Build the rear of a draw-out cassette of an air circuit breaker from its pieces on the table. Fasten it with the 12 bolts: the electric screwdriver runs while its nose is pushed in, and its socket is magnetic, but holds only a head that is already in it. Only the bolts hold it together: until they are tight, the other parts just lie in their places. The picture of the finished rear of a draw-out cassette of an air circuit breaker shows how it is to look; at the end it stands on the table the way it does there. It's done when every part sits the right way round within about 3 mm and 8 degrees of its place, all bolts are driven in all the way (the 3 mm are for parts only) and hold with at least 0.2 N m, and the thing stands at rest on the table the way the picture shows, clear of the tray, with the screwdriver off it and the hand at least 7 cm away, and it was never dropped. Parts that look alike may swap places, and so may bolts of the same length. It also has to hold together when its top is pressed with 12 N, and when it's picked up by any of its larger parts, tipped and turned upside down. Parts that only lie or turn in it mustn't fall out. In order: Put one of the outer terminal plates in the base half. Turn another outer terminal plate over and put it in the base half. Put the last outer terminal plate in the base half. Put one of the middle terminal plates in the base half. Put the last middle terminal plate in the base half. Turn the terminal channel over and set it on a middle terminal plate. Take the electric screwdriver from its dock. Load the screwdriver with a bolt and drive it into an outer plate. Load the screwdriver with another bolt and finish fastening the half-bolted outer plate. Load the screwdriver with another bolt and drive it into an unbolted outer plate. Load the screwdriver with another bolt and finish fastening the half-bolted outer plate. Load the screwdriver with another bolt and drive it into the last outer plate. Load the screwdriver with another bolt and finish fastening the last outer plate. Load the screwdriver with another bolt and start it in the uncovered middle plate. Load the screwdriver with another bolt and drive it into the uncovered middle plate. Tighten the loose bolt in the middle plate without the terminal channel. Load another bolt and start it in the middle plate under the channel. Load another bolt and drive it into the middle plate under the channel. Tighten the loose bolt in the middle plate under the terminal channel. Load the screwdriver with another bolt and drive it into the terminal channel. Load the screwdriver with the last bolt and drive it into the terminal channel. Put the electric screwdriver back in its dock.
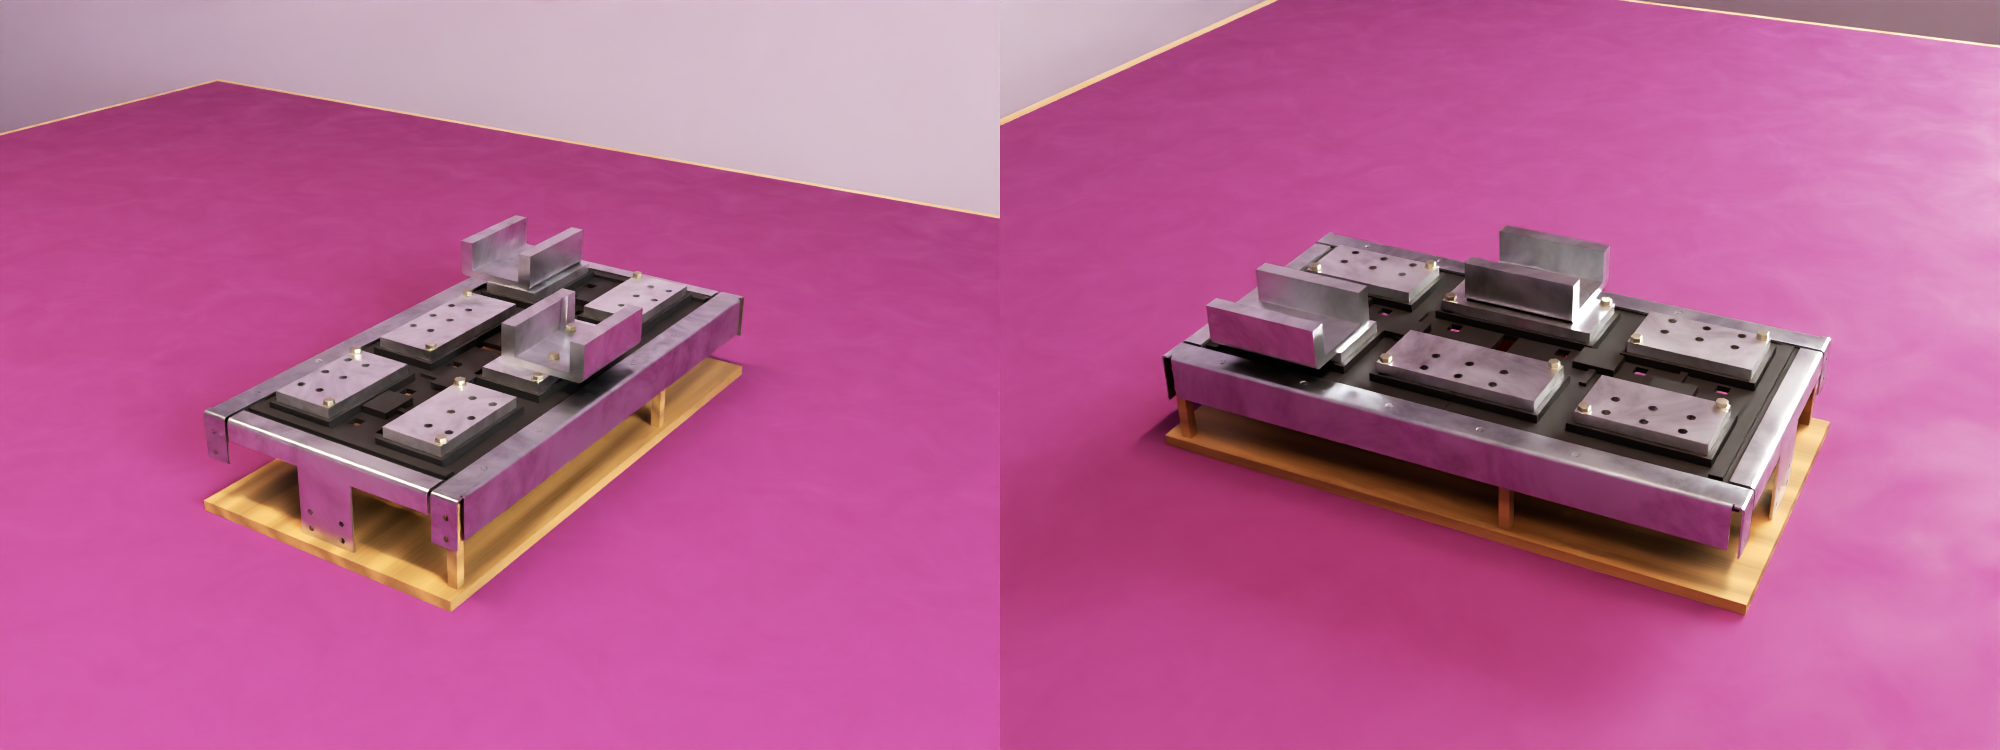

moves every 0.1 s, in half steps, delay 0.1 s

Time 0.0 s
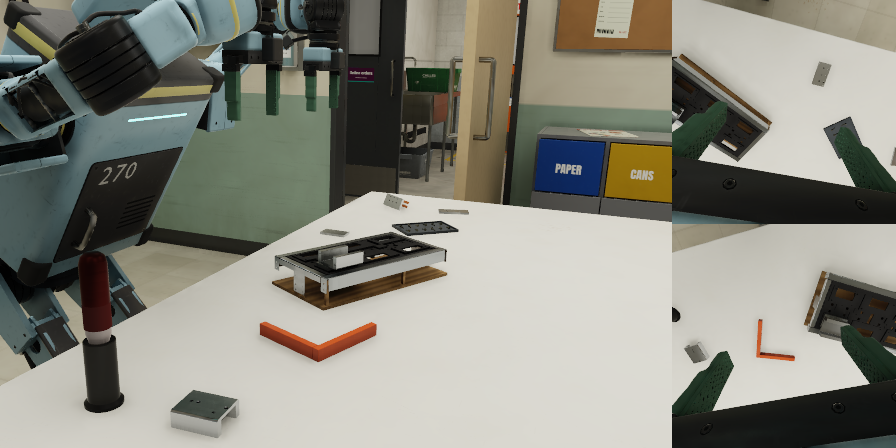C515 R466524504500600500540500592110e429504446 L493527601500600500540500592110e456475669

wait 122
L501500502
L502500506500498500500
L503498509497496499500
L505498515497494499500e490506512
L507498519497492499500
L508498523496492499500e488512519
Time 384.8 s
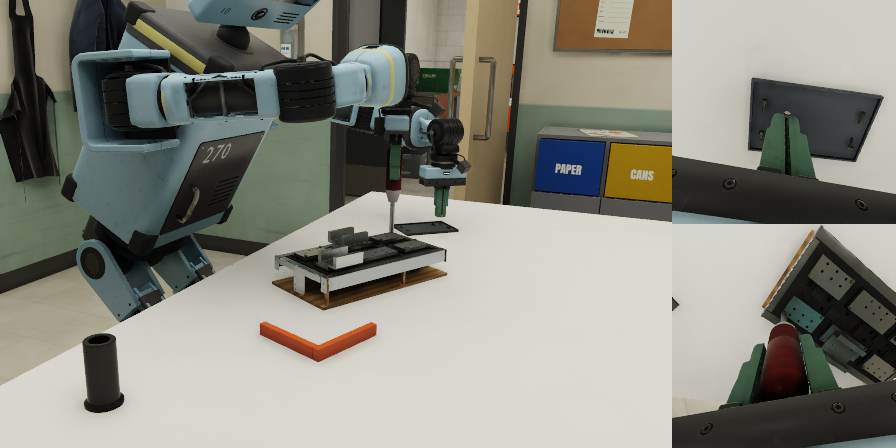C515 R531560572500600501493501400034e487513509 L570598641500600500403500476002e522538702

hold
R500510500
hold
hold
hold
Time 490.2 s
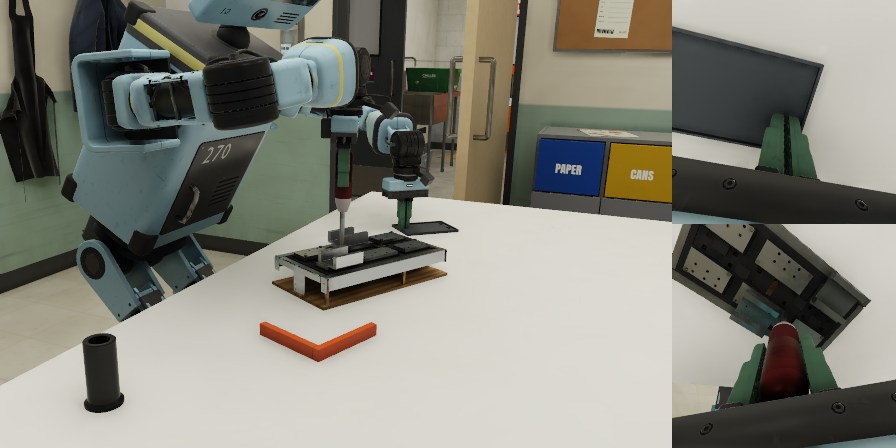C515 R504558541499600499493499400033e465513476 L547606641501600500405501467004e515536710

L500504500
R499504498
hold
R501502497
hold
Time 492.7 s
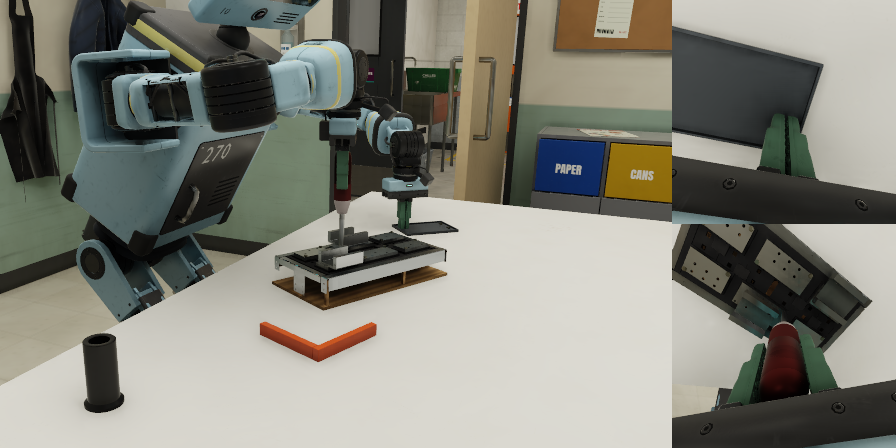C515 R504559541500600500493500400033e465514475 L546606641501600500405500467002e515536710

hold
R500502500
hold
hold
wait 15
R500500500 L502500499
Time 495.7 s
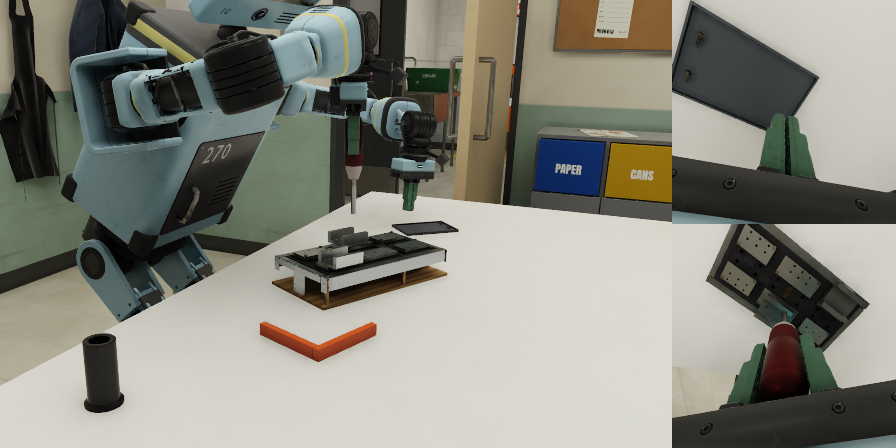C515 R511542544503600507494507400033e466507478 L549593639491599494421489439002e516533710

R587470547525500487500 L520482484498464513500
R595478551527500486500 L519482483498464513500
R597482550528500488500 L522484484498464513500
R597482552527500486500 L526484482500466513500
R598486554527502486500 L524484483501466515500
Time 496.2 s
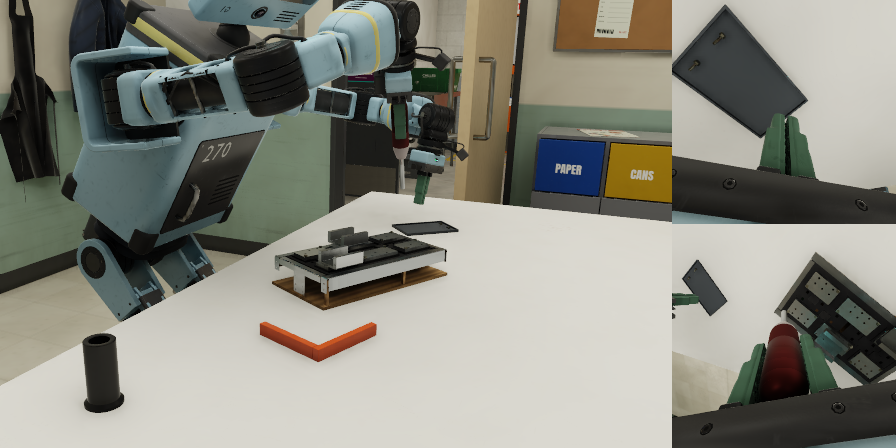C515 R535535558513594531496532405033e475508488 L555588635482598487448480417002e520533705

R597490557529502485500 L523484481501464515500
R593492558529500485500 L523486481501464515500
R583498560527500486500 L523486481502466516500
R574508559523500487500 L523486481503466516500
R561516552519500489500 L522486479503468516500e518494472
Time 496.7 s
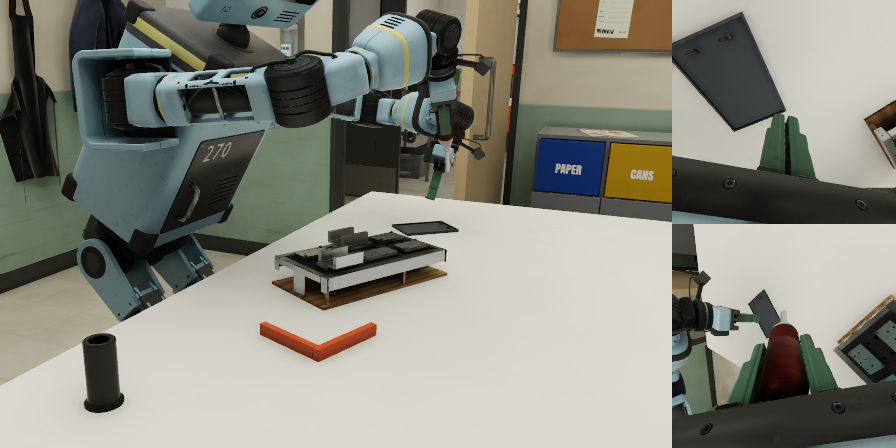C515 R559533574523582553500555416033e484513503 L562584630473594481481475405002e525534699

R546518545516502490500 L522486479503468516500
R528516530511502494500 L522486479504466518500
R512512517 L522488477505466520500
R505506509 L522486477506468517500
L520486478506468517500
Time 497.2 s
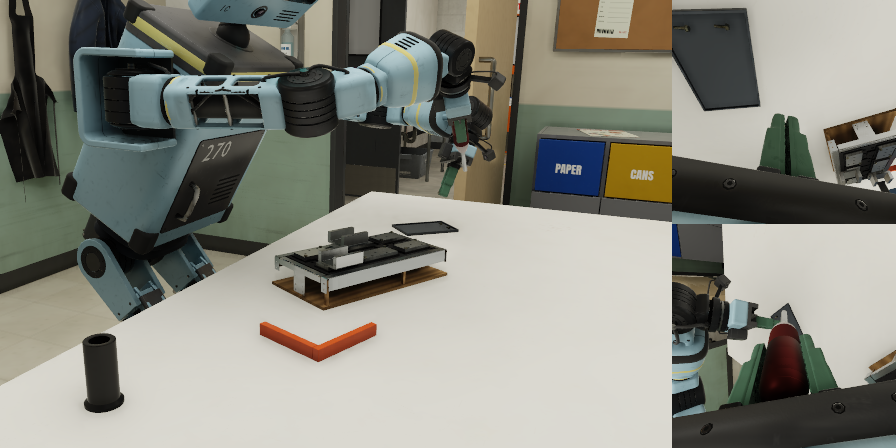C515 R567537583527575561503562422033e488518513 L568580624465590474516479404002e530534691

L520488478507468519500
L522488477507468521500
R499498498502500499500 L521486476509470520500
L519484476509470520500
L517482475509470520500
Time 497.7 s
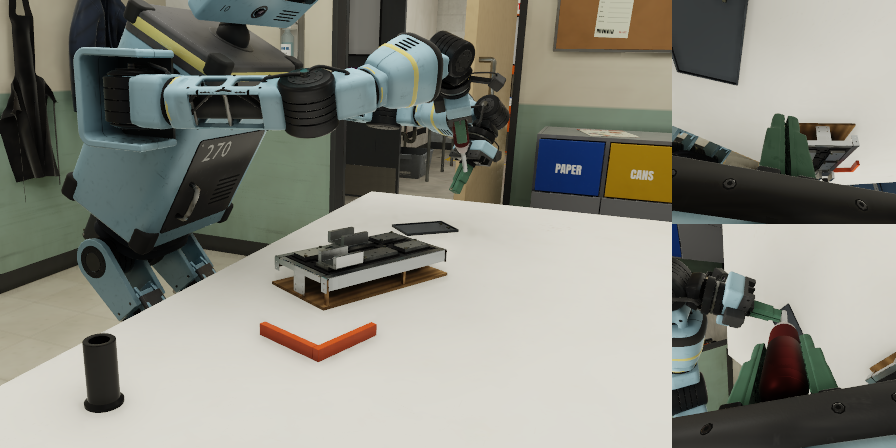C515 R568538583527574561503563422033e488518513 L574576618457585469546491412002e534533681

L515480476509470520500
L512480474510470522500
L510478473512472521500
L505476473512474521500
L501476474509476520500
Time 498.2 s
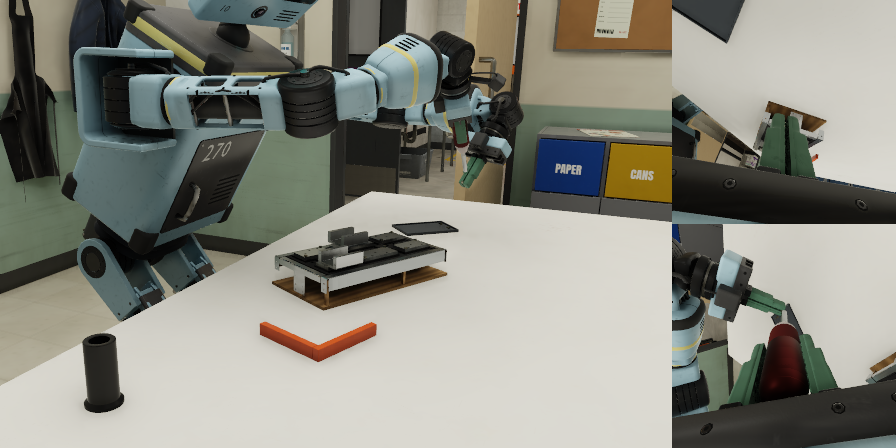C515 R568538583527574561503563422033e488518513 L577570611450578464569511428002e538531670

L498476477508480516500
L498476482506486511500
L495482485503492508500
L494488489
hold
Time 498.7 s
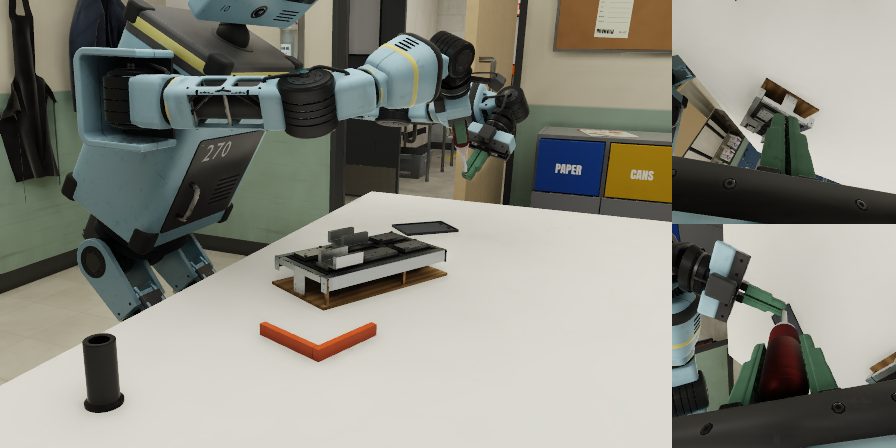C515 R568538583527574561503563422033e488518513 L577565606446574460576523439002e539529665

L499496498
L500498500
hold
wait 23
L498496494
L499494490
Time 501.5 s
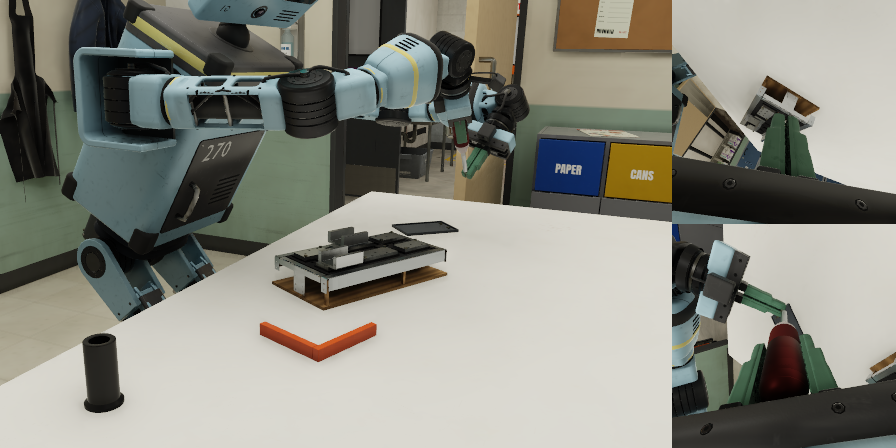C515 R568538583527574561503563422033e488518513 L577564605446574460576523439002e539529665

L497494491
L496496495
hold
L499498498
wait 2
L499498498
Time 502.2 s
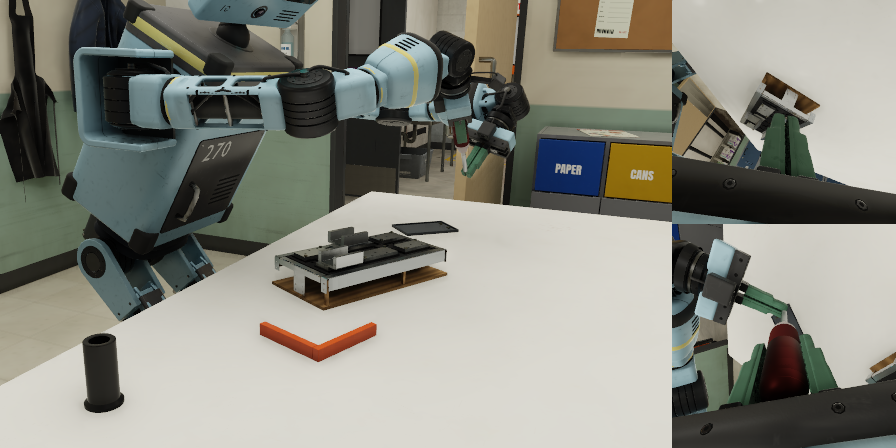C515 R568538583527574561503563422033e488518513 L576563604446574460576523439002e539529664

hold
L499498498500500500500
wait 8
L500498500
L501496502
hold
L500496500
L499496496
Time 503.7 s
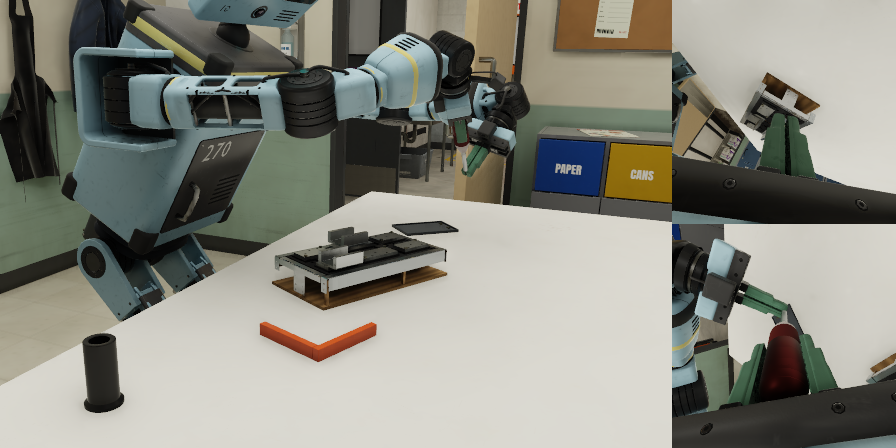C515 R568537583527574561503563423033e488518512 L576563604446574461576523439002e540528664

L496494495
L495492493
L495490491
L495490491
hold
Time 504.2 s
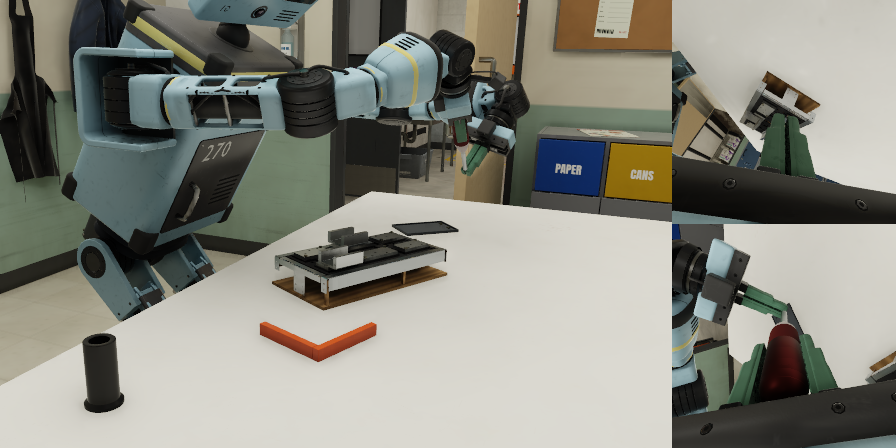C515 R567537582527574561503563422033e488518512 L576562603446575461576523440002e540528664

L499496496
L502502499
L503504501
L500502500
hold
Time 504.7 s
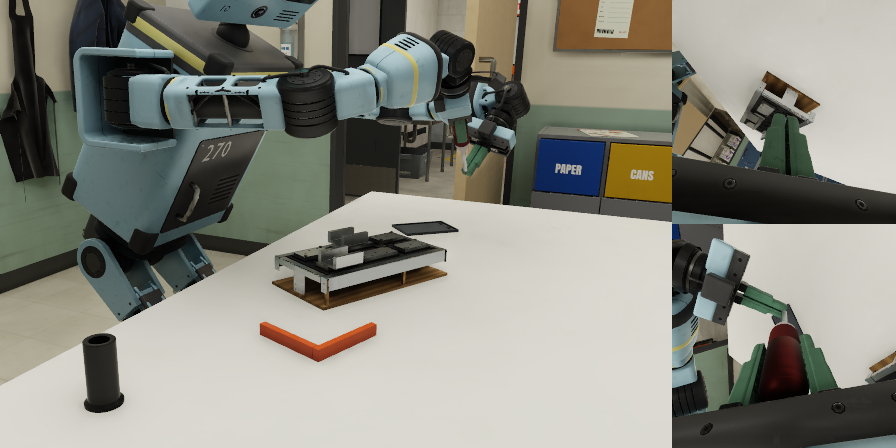C515 R568537583527574561503563422033e488518512 L576562603446574461576523439001e540528664

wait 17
L499500498500500500515
L499500498500500500511
hold
hold
hold
hold
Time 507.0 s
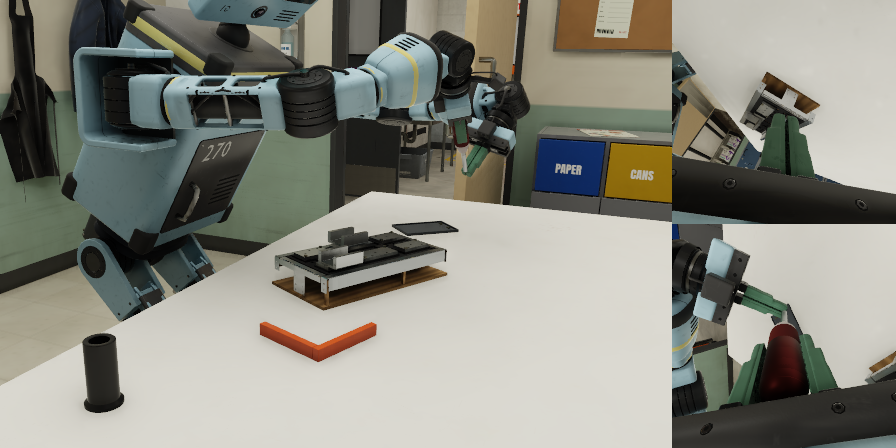C515 R568538583527575561503563422033e488518513 L576563603446575461576523439005e540528664

hold
hold
L501500502
L504494505
R497496499 L510488511503498501500
R494492496498500501500 L516484520506494500500
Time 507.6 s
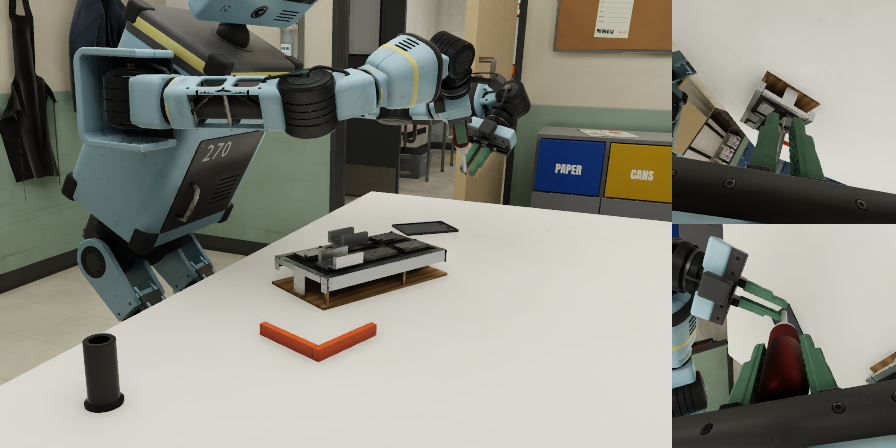C515 R568538583527574561503563422033e488518513 L577561604446574461576523440012e540528664

R485488486494500502500 L520486531511490500500
R472484476491500503500 L520492544517486500500
R456484467486500507500 L514506550523482500500
R437486459479500512500 L505520556527478499500
R421492458473500514500 L499532556527476499500
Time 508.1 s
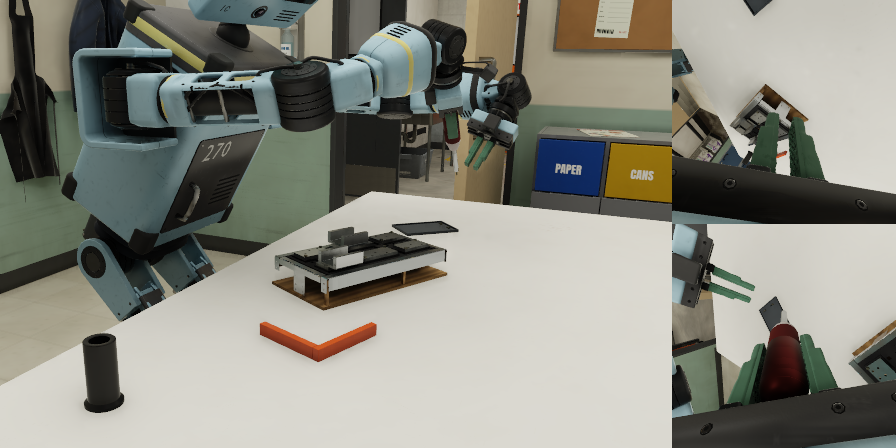C515 R560535577524581554500555417033e486515508 L581560614450580466583532454012e540525666

R411500459469498513500 L492542556527474499500
R408508463467498516500 L489548553527472499500
R407514465467500516500 L488552549527472497500
R406522470469500515500 L488554545526474495500
R404528470469500515500 L488556543526474495500
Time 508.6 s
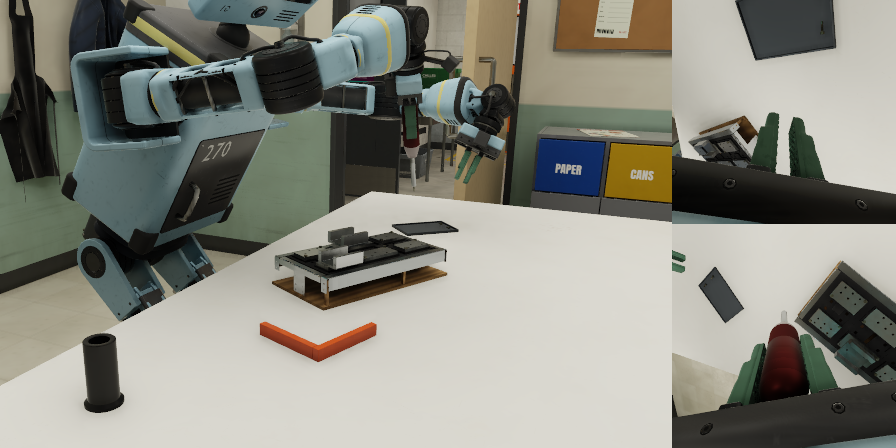C515 R536537566513595527495528404033e481508497 L578573628459588476591538485012e535527681

R412534474469500515500 L488556538524472496500
R424540478471500515500 L489558534524470496500
R441546483477500513500 L494560530523472494500
R462546488484500510500 L497560522519474493500
R478542493491500505500e499508498 L499558515515478495500
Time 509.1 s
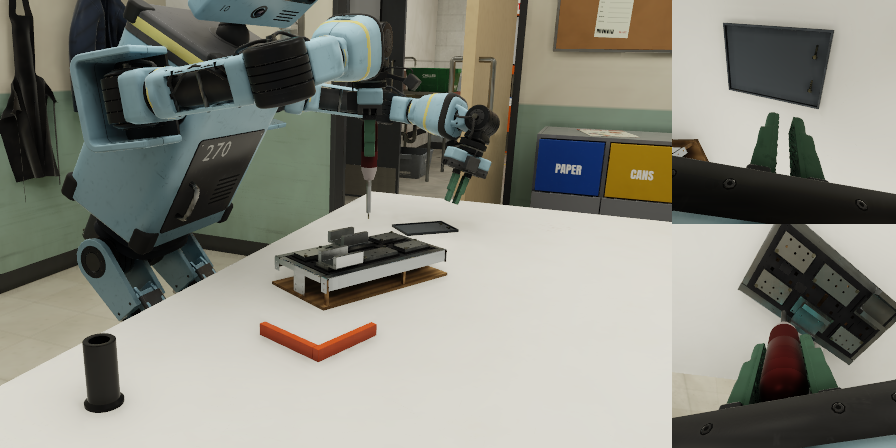C515 R516547560502600503493503400033e478506492 L575589638468594487592534518012e531531690

R490534497 L500550511511484496500
R497526499 L500538506508490497500
R500520500 L498530505504496499500
R501506502 L501512502
hold
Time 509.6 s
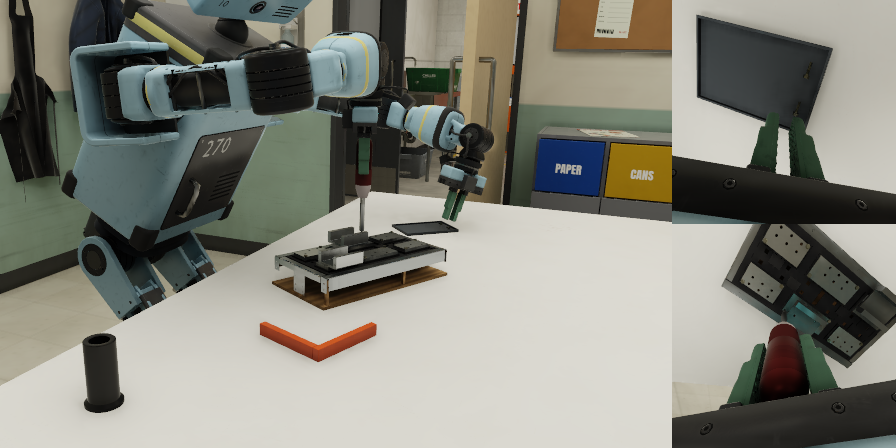C515 R515555559500600500493500400033e478509492 L575599640472596491590530531012e530533690

hold
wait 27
L499502503
L497506510
L495510517502500499500
L495512521
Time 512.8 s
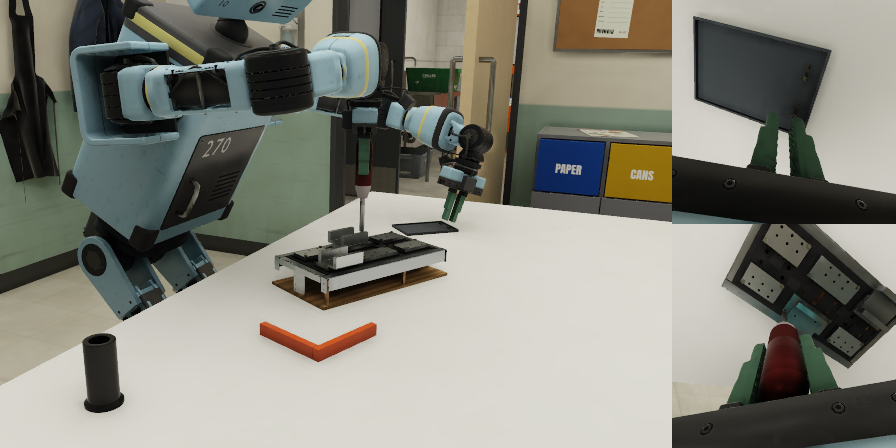C515 R515555559500600500493500400033e478509492 L575600641472596491591529531012e529533691

L494512519
L496512512
L499512504
L502510499
L502508499
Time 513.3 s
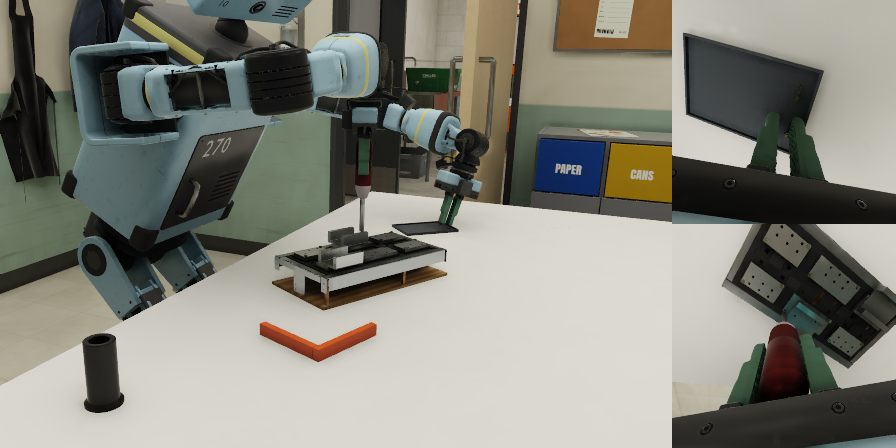C515 R515555559500600500493500400033e478509492 L574603644472596492591529531012e528534693

hold
L503502501
L503504501501498496500
L503504501502498489500
R502500499 L503506501508500480500
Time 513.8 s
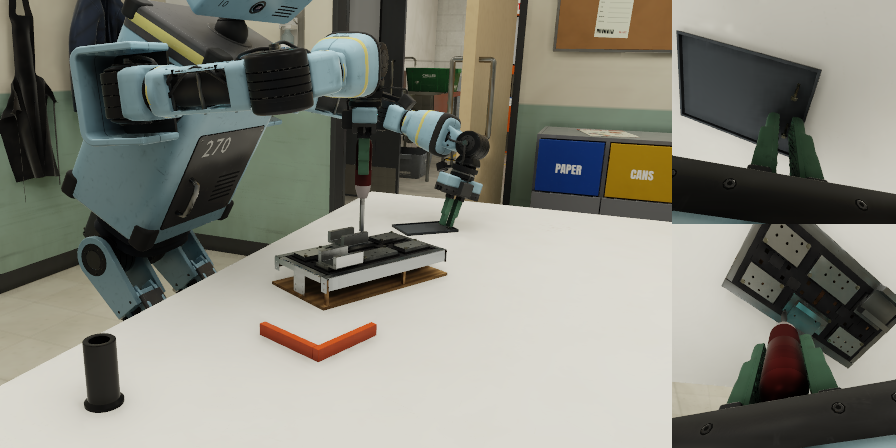C515 R515555559500600500493500400033e478509492 L574605644473596492591528531011e528534693

R501500497 L503506501510500473500
R501502497 L503506501509500471500
R500502500 L501506502508500474500
R500504500 L501504502506500481500
L502502499502500489500
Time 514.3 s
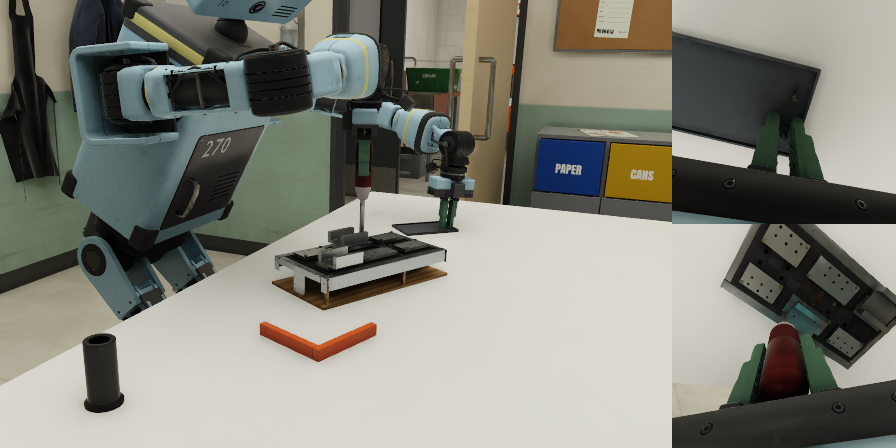C515 R515556559500600500493500400033e478509491 L574606644495600499594505532011e525533698

hold
hold
hold
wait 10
R500500500 L503500501502500499495
R500502500 L500498500
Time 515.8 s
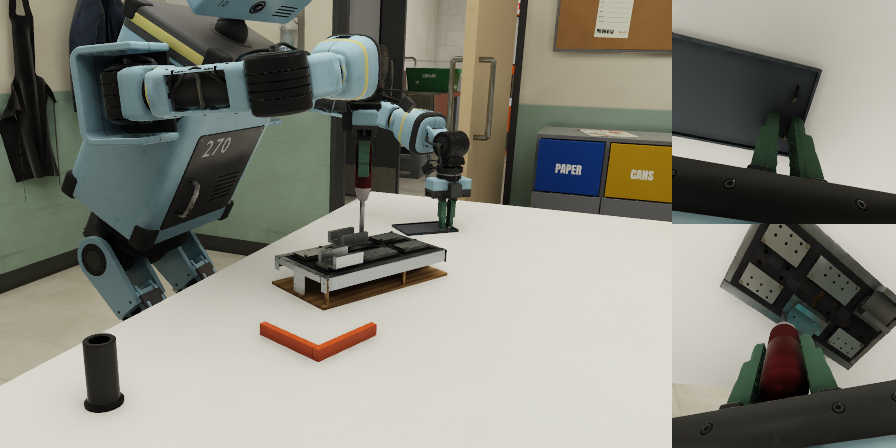C515 R515557559500600500493500400033e478510491 L574606644500600500595500532012e524533699

R500506500
R498508501
R498506501
R500504500 L501500497
R502502499 L502500493
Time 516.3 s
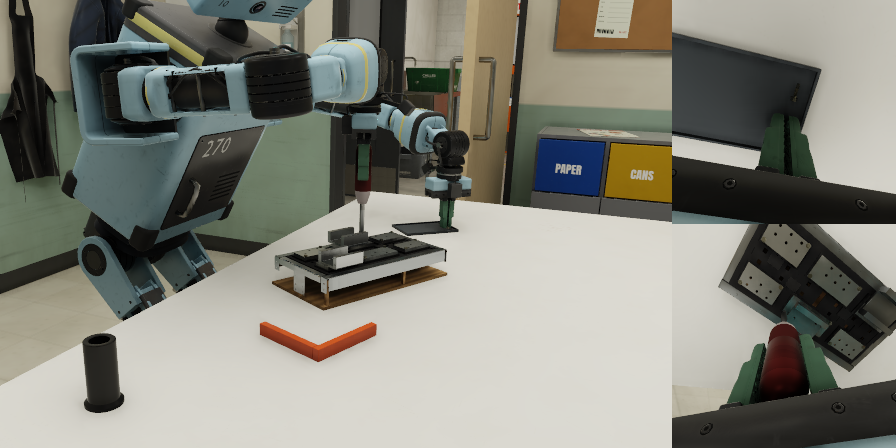C515 R515558559500600500493500400033e478511491 L574605644500600501595500532003e524532699

R503502501
R501502502 L499502498
R499500503 L500504500
L500504500500500500495
R498500501500500500500 L500504500
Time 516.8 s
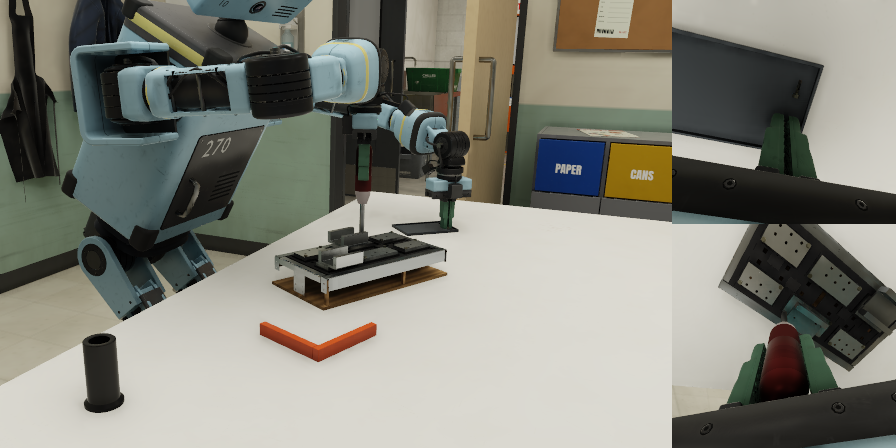C515 R515558559500600500493500400033e478510492 L574606643500600501595500532003e524533699

R497502499
R499500496
hold
R503500497
hold
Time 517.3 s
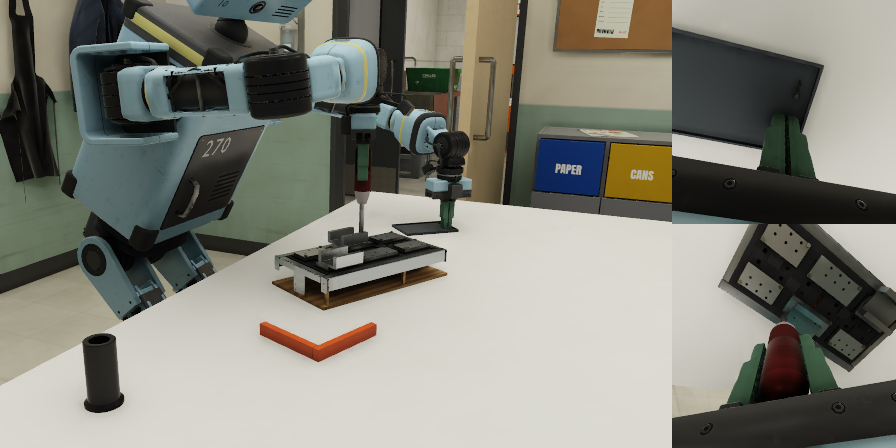C515 R514558559501600500493500400033e477511491 L574606643500600501595500532002e524533699

R502500499
R501502502
R501506502
R500510500
R499512498
